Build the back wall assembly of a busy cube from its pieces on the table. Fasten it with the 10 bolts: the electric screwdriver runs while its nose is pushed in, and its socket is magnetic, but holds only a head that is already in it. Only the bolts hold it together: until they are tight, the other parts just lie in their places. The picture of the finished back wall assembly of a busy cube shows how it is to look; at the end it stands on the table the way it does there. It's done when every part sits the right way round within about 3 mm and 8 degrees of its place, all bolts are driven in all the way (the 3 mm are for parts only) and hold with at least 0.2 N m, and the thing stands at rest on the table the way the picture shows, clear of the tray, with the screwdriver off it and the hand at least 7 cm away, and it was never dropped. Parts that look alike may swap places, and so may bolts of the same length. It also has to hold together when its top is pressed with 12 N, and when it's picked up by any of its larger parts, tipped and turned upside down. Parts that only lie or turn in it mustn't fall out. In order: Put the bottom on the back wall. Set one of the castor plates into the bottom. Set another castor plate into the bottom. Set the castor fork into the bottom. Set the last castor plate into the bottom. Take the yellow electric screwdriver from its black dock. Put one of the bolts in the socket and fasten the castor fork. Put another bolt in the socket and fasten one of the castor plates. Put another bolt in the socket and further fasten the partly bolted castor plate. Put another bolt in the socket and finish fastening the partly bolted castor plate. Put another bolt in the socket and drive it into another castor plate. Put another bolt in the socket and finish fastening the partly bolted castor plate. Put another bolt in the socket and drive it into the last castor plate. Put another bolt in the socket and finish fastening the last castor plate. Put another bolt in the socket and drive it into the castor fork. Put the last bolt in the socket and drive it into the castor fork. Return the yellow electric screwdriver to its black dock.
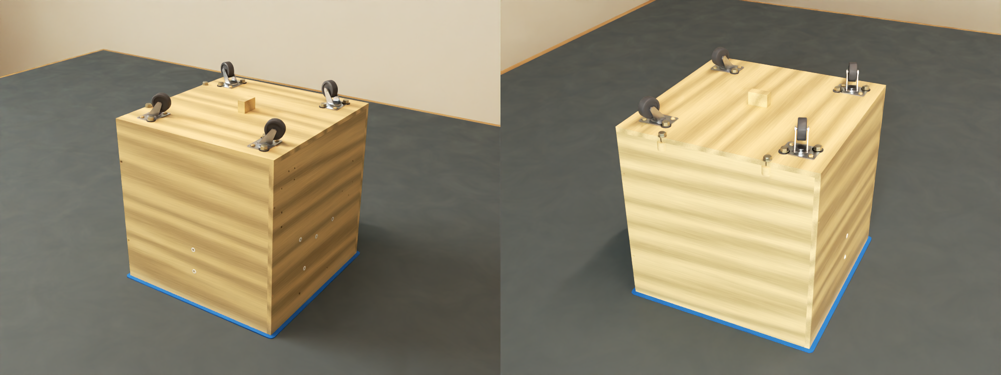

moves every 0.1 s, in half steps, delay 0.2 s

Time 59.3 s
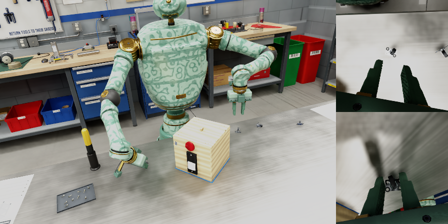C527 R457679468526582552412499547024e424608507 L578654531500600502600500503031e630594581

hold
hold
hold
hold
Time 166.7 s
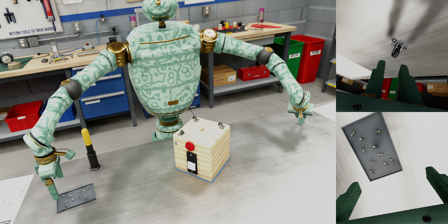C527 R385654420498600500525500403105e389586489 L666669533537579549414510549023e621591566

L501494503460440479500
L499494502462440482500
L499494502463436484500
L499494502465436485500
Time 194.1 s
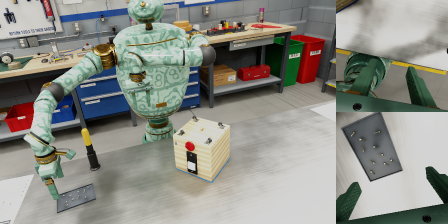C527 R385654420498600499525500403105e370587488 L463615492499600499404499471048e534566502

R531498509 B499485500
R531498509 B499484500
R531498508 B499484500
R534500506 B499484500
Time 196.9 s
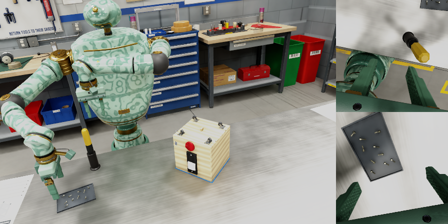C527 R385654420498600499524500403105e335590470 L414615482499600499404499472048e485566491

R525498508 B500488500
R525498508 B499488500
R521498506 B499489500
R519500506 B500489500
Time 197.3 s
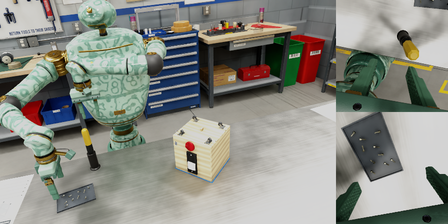C527 R385654420498600500524500403105e332590468 L409615480499600499404499472048e479566490

R520500504 B500490500
R520500504 B500491500
R517498505 B500491500
R517498505 B499492500
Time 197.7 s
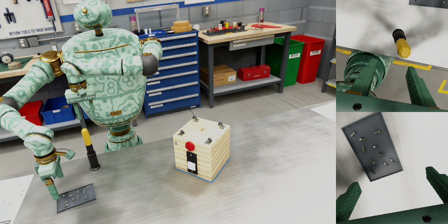C527 R385654420499600500524500403105e331590466 L404615479499600499404499472048e474566489

R513500504 B499493500
R513498504 B500493500
R511498504 B500494500
R510500503 B500495500
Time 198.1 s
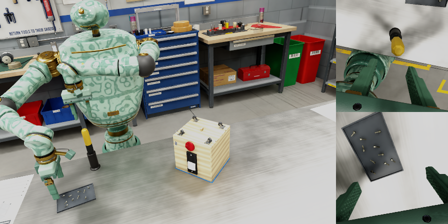C527 R385654420499600499524500403105e329591464 L401615479499600499404499472048e471566488

R510498503 B500496500
R508498502 B500496500
R506500502
B500498500
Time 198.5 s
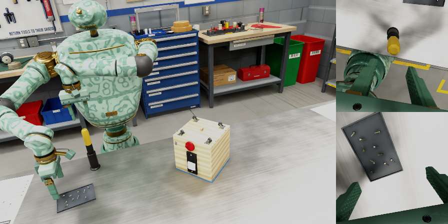C527 R385654420499600500524500403105e329591463 L399615478499600499404499472048e469566488

R503498503
hold
hold
hold
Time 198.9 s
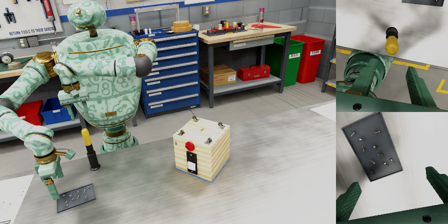C527 R385654420499600500524500403105e328591463 L398615478499600499404499472048e468566487

hold
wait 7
R500500500 L499496502e501470503
R500502500 L499488502e500430506
Re506490506 L499476502e498410514
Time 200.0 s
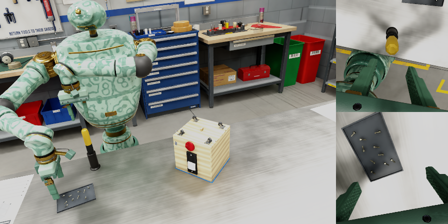C527 R385654420499600500524500403105e328591463 L398615478499600499404499472048e468566487

Re510484509 L501468503e495410517
Re513480512 L501464503e492412519
Re513482512 L499466502e492422519
R499498502e513480512 L500466500e490432518
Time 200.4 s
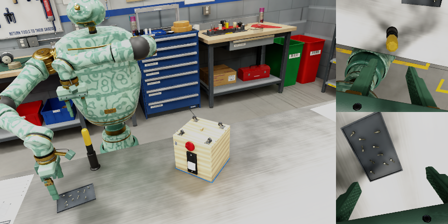C527 R385654420499600500524500403105e330589464 L398610478499600499404499472048e467549490

L500470500e491442514
L500476500e492454512
R499498502 L502486501e493466510
hold
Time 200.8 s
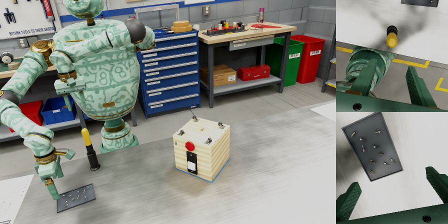C527 R385654420499600500524500403105e333584467 L398604478499600499404499472048e465533494

R501496498
L500498500
hold
hold
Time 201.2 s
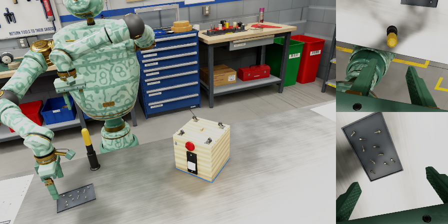C527 R385654420499600500524500403105e333584467 L398602478499600499404499472048e464529495

hold
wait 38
L500510500500496500500
L501524498500490500500
L503542497500484500500
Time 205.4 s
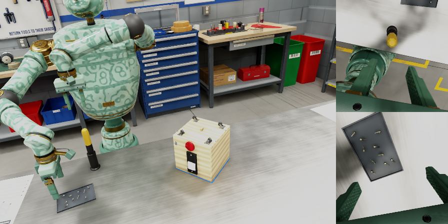C527 R385654420499600500524500403105e333584467 L398602478499600499404499471048e464529495

L504556495500480500500
L504562493500478500500
L505566491500478500500
L505568491500480500500
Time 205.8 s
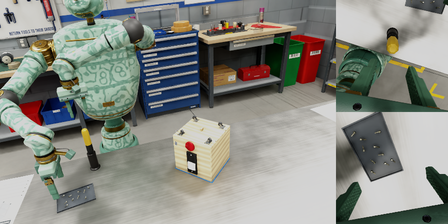C527 R385654420499600500524500403105e333584467 L399612477500600499409499460048e463533494

L504568493500484500500
L503566499500490500500
L501562503
L500560500
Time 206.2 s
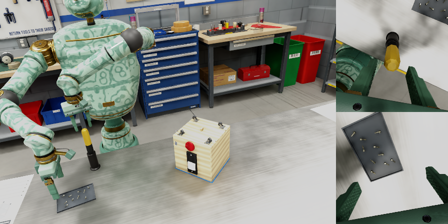C527 R385654420499600500524500403105e333584467 L400627475500600500415500447048e461542492

L501556498497500501500e497546497
L500546500e503548499
L500538500
L499528502
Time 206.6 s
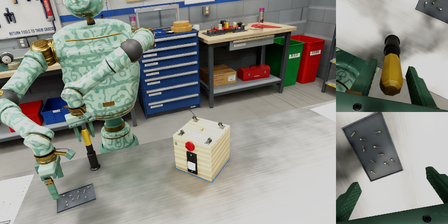C527 R385654420499600500524500403105e333584467 L400640475500600499415500447048e460551491

L499518502
L499508502
hold
hold
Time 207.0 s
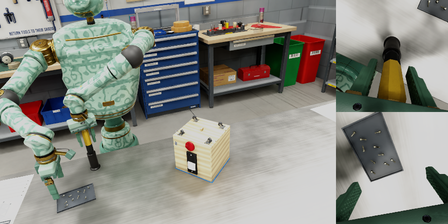C527 R385654420499600500524500403105e333583467 L400646475500600499415499447048e460557491

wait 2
L500500500500500500460
L500500500500500500460
L499500502500500500464
hold
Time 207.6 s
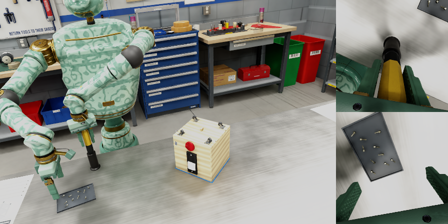C527 R385654420499600500524500403105e333583467 L400646475500600499415499447028e460557491

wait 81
L499496502
L499490502
L498476499
L498462499
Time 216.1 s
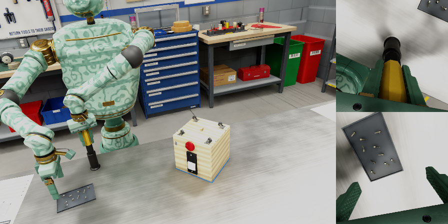C527 R385654420499600500524500403105e333583467 L400646475500600499415499447028e460557491

L500444500
L500430500
L504422499
R500498500500500500475 L513422500
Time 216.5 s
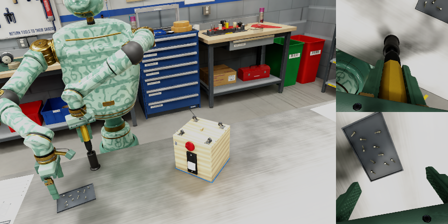C527 R385654420499600500524500403105e333583467 L400639475500600499415499447028e461552491

R504500501500508500500 L528424498501502498500
R509504505500520500460 L547428498500504500500
R515512507500538500469 L566436497500506500500
R520516508500558500470 L580442498502508501500
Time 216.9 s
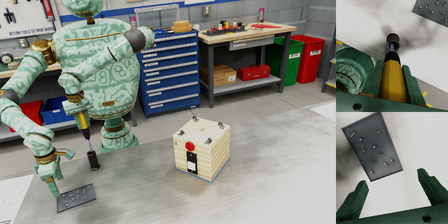C527 R385654420499600500522500402080e334583467 L402622475500600499415499447028e465541492

R524522511500570500500 L589446496503508499500
R525524514498576499488 L592450493501508498500
R525524514497580501500 L595454492501510498500
R529524513500580500500 L598454495500510500500
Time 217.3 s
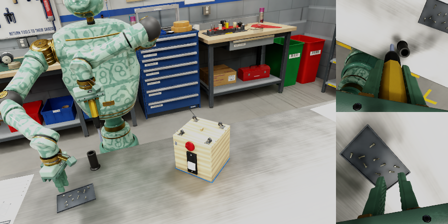C527 R390658422499600500483500402020e337585467 L419610474499600499412499452028e482532496

R530524511500580500500 L598456495500508500500e583492542
R527524513500580500500 L598460495501508498500
R526524512500576500500e525506501 L596464494501508498500
R526524512498570499500 L594464493501508498500
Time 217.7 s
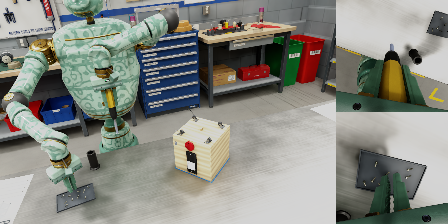C527 R397664423499600501430499429007e342588467 L439600472499600499409498458028e500529504

R522524511498556499500 L595466496501510498500
R516520509500536500500 L598468495500510500500
R511510505500520500500 L599468493500508500500
L599468493501508498500
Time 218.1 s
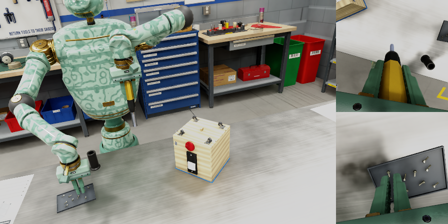C527 R402669425499600501405499468007e347590468 L457593471499600499407499463028e515528514

R499500502 L592470495501506498500
L585474497501504498500
L570482498
L548488500500502500500
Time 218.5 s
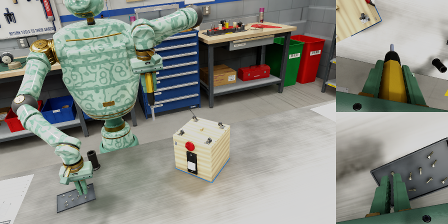C527 R403671425499600501402499481007e349591469 L480586469498600499405498470028e525529524

R500498500 L527492500
hold
L502498501
hold
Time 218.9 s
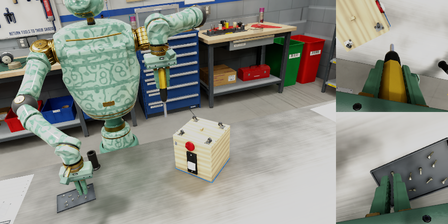C527 R403671425499600501402499481007e349591469 L491583468498600499404498472028e529530529

hold
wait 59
R499502504
R498506506500498500500
R498508508
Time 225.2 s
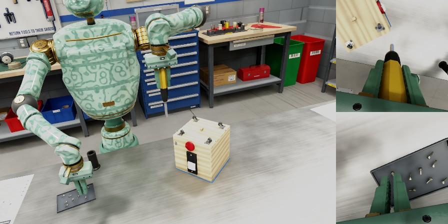C527 R403671425499600501402499481007e349591469 L491583468499600499404498471028e529530529

R498508508500498500500
R498508508500496500500
R496508505
R496508505501498498500
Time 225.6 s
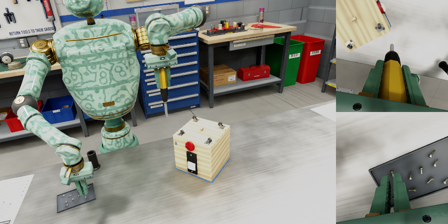C527 R403673427499600501402499479007e349592469 L491583468499600499404498471028e529530529

R498510508501498498500
R498510508498498499500
R500508506498498499500
R501508504500498500500
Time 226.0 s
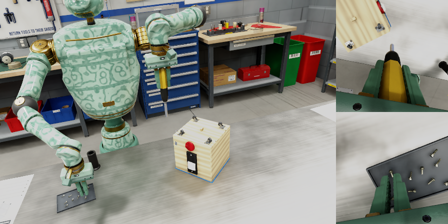C527 R403675428500600501403500477007e348593470 L491583468499600499404498471028e529530529

R501508504
R499508502500498500500
R499508502
R499508502
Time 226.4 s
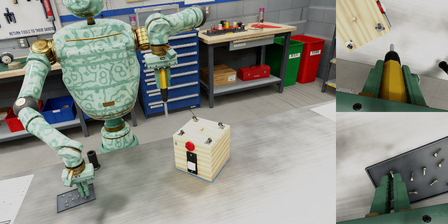C527 R403677429500600501403500476007e348594470 L491583468499600499404498471028e529530529

R499508502
R499508502
R499506502
R500504500
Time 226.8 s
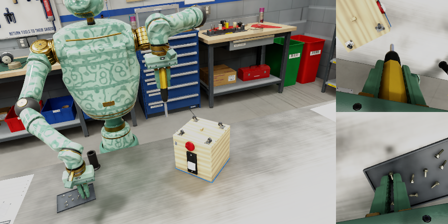C527 R403679429500600501403500476007e349595471 L491583468499600499404498471028e529530529

R500498500
hold
hold
hold
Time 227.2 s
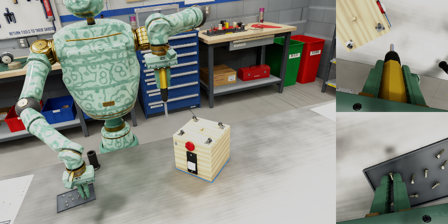C527 R403679429500600501403500476007e349595471 L491584468499600499404498471028e529530529

hold
R499500502
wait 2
R499498502
hold
R497496501
R498496499500500500503
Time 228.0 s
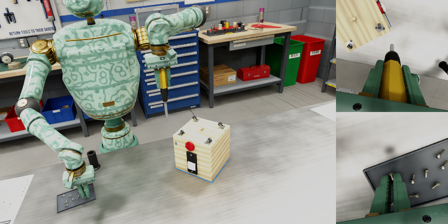C527 R403679429500600501403500475007e349595471 L491583468499600499404498471028e529530529

R500498500500500500503
R500498500500500500497
R501498498
hold
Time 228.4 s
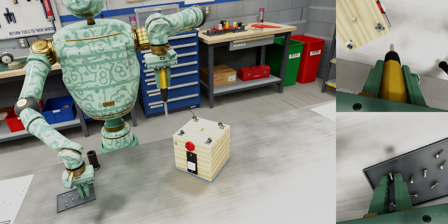C527 R402679429500600501403500475010e349595471 L491583468499600499404498471028e529530529

R501502498
hold
R499502502500500500495
R499500502
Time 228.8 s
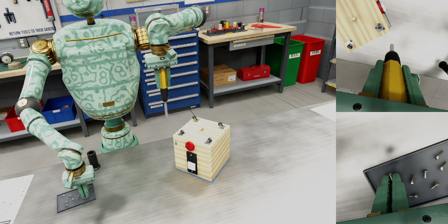C527 R403679428499600501403500475004e349595471 L491583468499600499404498471028e529530529

hold
hold
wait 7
R501494503 L499500502
R503488503501498498500 L499502502
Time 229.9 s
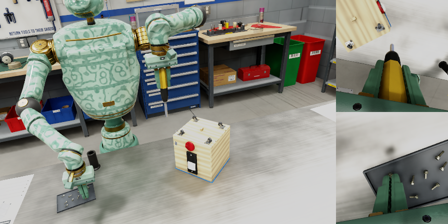C527 R403679428499600501403500475001e350595471 L491583468499600499404498471028e529530529

R517472507499490489500 L500506500
R533458514500482479500 L500510500
R556446523499470468500 L499508502502500501500
R576438532498460460500 L499506502
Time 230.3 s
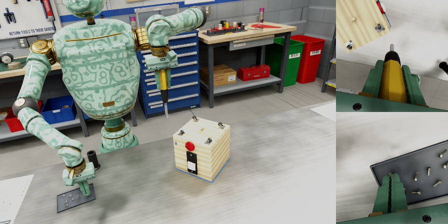C527 R405675430505600500405505471001e347594471 L491585468499600499404498471028e529530529

R586438539494458452500
R591440545491458449500 L500500500
R592442547486458450500
R593444545482460449500
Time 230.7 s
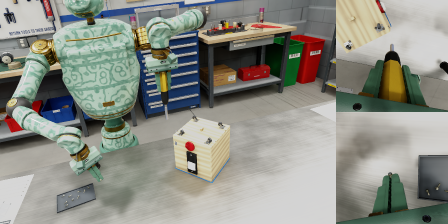C527 R422662437535594503423530444001e340594471 L491587468498600500404498471028e529531529

R593446545479462447500
R593446543475464446500
R595450544472468447500
R599452545468470446500
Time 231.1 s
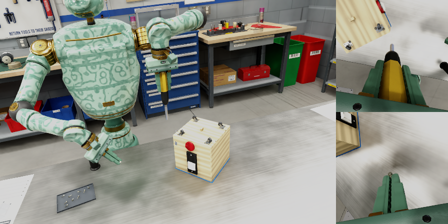C527 R441649447565576506457543421001e339600475 L491587468498600500404498471028e529532529

R598452543466474448500
R596452542464478447500
R591450543462482446500
R589448544462486446500
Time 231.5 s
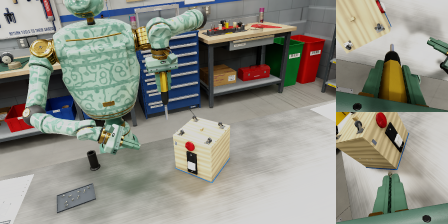C527 R462639456588547508492531405001e346609481 L491587468498600500404498471028e529532529

R583450542467492456500
R577454541476496468500
R559464533485498481500
R540476525493500489500
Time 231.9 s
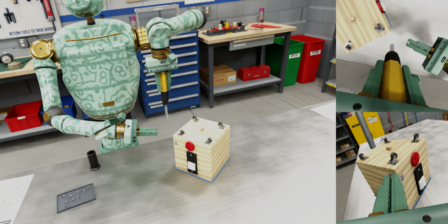C527 R480628465598517509508506400001e361618493 L492587468498600500404498471028e529532529

R519488512
hold
R499498502
hold
